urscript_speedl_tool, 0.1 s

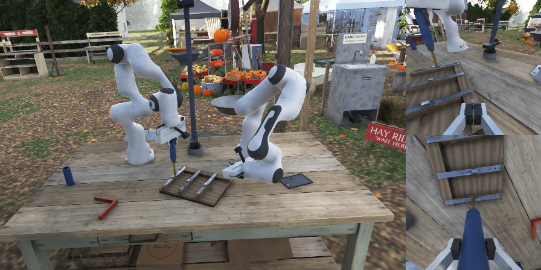R -189 570 1292, -1 100 -1, -57 -1 -82, 32. L 109 673 1223, -65 19 74, 75 0 66, 2. Camera 798, -2 38 93, 100 5 0

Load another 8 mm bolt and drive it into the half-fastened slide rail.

speedl(in_tool([-0.002, 0.000, 0.012, 0.00, 0.00, 0.00]), a=5) # right
rq_move(255) # right
speedl(in_tool([0.000, 0.000, 0.000, 0.00, 0.00, 0.00]), a=5) # left
rq_move(254) # left
